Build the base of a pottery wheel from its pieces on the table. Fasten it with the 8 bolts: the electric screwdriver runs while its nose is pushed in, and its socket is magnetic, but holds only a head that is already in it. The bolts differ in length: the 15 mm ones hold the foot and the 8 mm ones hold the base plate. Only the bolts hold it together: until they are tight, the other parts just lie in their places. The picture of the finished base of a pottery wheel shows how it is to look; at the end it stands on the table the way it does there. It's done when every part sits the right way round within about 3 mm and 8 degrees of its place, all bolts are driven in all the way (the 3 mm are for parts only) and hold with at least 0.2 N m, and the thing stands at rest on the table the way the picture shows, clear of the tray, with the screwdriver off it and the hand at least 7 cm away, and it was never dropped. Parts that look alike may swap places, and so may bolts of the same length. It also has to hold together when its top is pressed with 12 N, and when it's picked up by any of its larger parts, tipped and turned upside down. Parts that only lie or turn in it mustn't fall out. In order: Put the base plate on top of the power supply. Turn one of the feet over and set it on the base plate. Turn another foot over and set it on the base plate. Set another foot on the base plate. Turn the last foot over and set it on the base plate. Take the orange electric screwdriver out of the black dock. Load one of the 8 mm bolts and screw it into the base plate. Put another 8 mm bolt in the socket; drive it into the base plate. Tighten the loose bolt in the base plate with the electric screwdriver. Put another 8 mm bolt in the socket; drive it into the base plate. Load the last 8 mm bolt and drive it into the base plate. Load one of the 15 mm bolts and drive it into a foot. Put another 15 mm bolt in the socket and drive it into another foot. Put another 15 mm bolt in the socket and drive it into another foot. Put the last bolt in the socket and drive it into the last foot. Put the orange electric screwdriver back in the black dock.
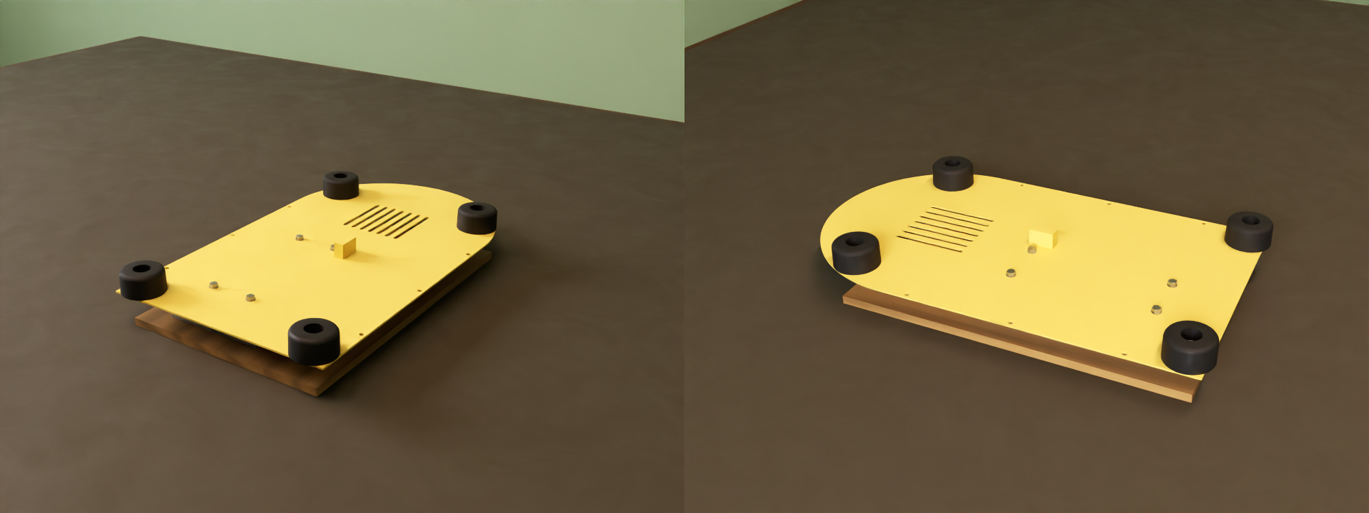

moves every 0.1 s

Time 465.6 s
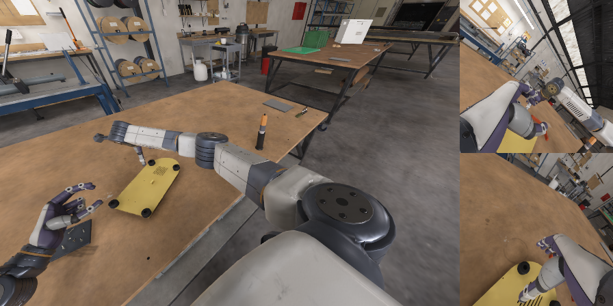C542 R402621385500600501490499599096t515488623i521606624m504606625r488603622l471598605e486573339 L402594312571500571568525432047t515484625i524422626m507422625r490459566l479461559e407622185 E455542

hold
Rl501504498
hold
hold
hold
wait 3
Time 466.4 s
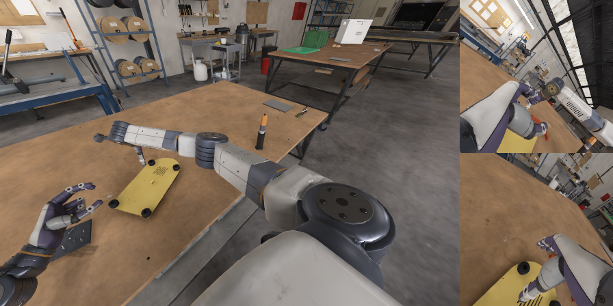C542 R402621385500600501490499599096t516488623i521606624m504606625r487607621l472604602e486573339 L402594312571500571568525432047t515484625i524422626m507422625r490459566l479461559e407622185 E455542

Re500506497
Re498513494
R500500500e497517491
Re496517490
Re495516489
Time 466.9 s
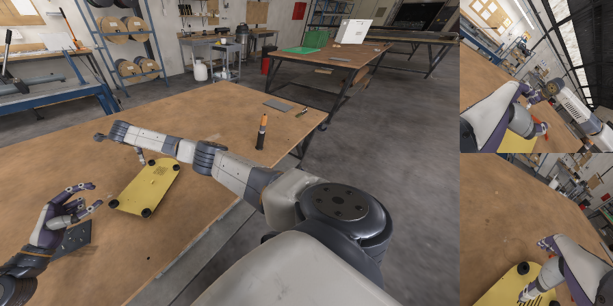C542 R402621385500600501490499599096t516488623i521606624m504606625r487607621l472604602e485579336 L402594312571500571568525432047t515484625i524422626m507422625r490459566l479461559e407622185 E455542

Re495516488
Re494514487
Re493513486
Re494511487
R500501500
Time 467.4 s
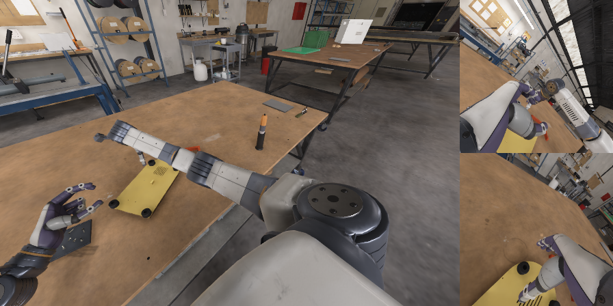C542 R402621385500600501490499600096t516488623i521606624m504606625r487607621l472604602e482586330 L402594312571500571568525432047t515484625i524422626m507422625r490459566l479461559e407622185 E455542

hold
hold
hold
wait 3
R504499501500497501500
R510499501500494501500
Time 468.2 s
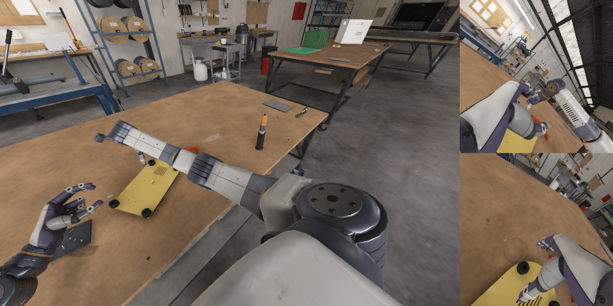C542 R403621386500600501488499599096t516488623i521606624m504606625r487607621l472604602e482587329 L402594312571500571568525432047t515484625i524422626m507422625r490459566l479461559e408622185 E455542

R521499503500489502500
R531498505499483502500
R542497507499477503500
R549495507499473504500
R552494507501472504500
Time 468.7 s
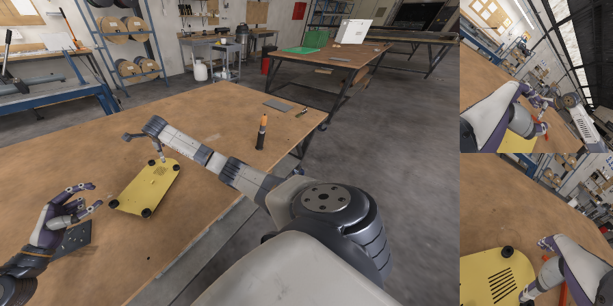C542 R421620388495600500455498589096t516488623i521606624m504606625r487607621l472604602e505599337 L402594312571500571568525432047t515484625i524422626m507422625r490459566l479461559e407622185 E455542

R553493507503471504500
R553494507506472502500
R554494506508473501500
R554494506510474501500
R554494506512474501500
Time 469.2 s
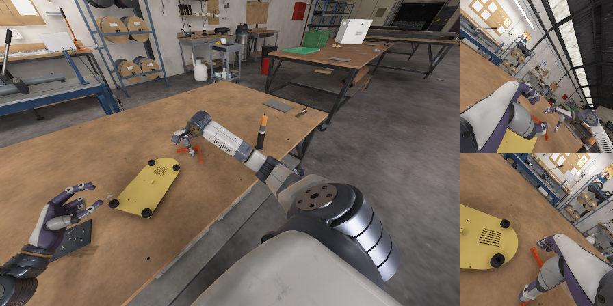C542 R448617392490599510419486558096t516488623i521606624m504606625r487607621l472604602e538603342 L402594312571500571568525432047t515484625i524422626m507422625r490459566l479461559e407622185 E455542

R553495506514475500500
R553496506516477499500
R554496506518478498500
R554495505520479498500
R552496505521480497500
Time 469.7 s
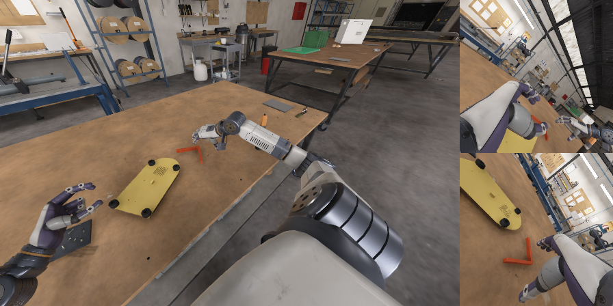C542 R472614395485593533405478521096t516488623i521606624m504606625r487607621l472604602e572594338 L402594312571500571568525432047t515484625i524422626m507422625r490459566l479461559e407622185 E455542

R550497505520481497500
R547497505520483497500e547469481
R545496504520484497500e537487475
R546497504520485496500e528505469
R549497505521486495500
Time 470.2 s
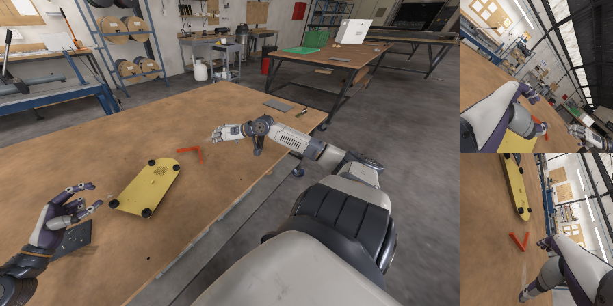C542 R497611398475576560403484481096t516488623i521606624m504606625r487607621l472604602e594584327 L402594312571500571568526432047t515484625i524422626m507422625r490459566l479461559e407622185 E455542

R554498506523486494500
R555499506524487494500
R555499507524489496500
R553500506524492498500
R554501506524494500500
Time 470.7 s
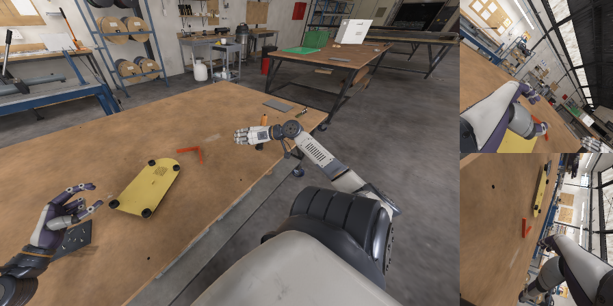C542 R524609402466548581408502460096t516488623i521606624m504606625r487607621l472604602e599598308 L402594312571500571568525432047t515484625i524422626m507422625r490459566l479461559e408622185 E455542

R554501506524496502500
R552501507524498504500
R546502511522500505500
R537502515519500505500
R525502518515500504500e484513506
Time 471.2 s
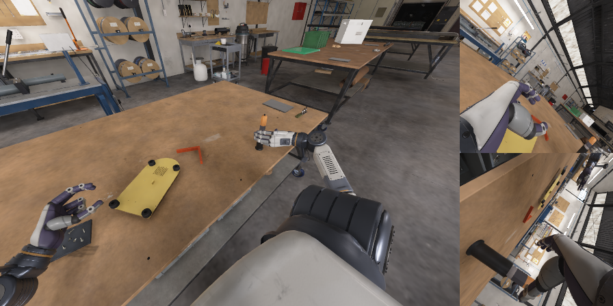C542 R547607408462513592409511460096t516488623i521606624m504606625r487607621l472604602e592613296 L402594312571500571568525432047t515484625i524422626m507422625r490459566l479461559e408622185 E455542

R514501519510500503500
R504500517505500502500
R498500513
R497500507
hold
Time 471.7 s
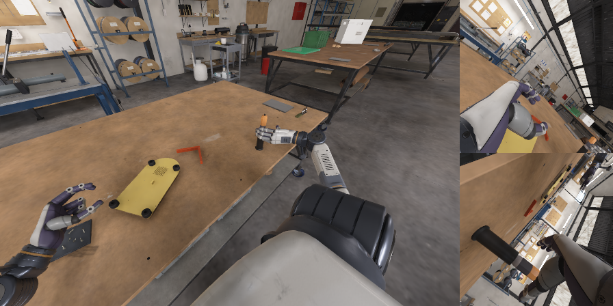C542 R548607414461506592409511461096t516488623i521606624m504606625r487607621l472604602e588614302 L402594312571500571568525432047t515484625i524422626m507422625r490459566l479461559e408622185 E455542

hold
hold
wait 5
R499500501
R497501506
R495501514
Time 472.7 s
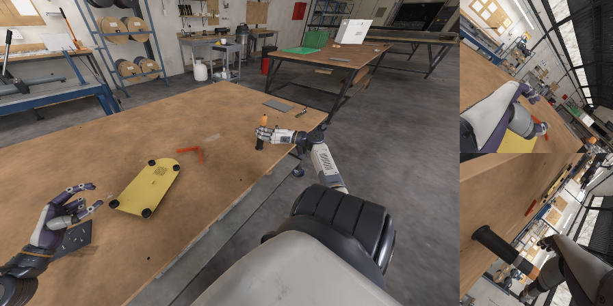C542 R547607416461506592409511461096t516488623i521606624m504606625r487607621l472604602e588614302 L402594312571500571568526432047t515484625i524422626m507422625r490459566l479461559e408622185 E455542

R491500524
R487499532501500500500
R485500536e489489533
R485500535
R487499530
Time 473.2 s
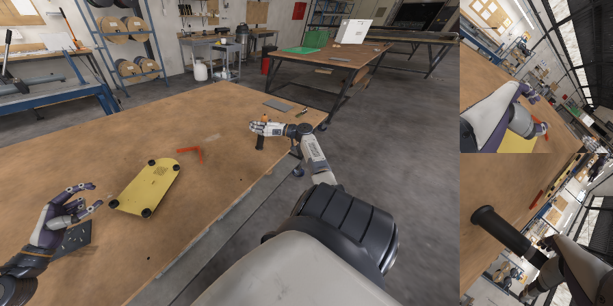C542 R541607431461505592409512461096t516488623i521606624m504606625r487607621l472604602e583609316 L402594312571500571568525432047t515484625i524422626m507422625r490459566l479461559e407622185 E455542

R489499525
R492500519
R495500514
R497500509
R498500505
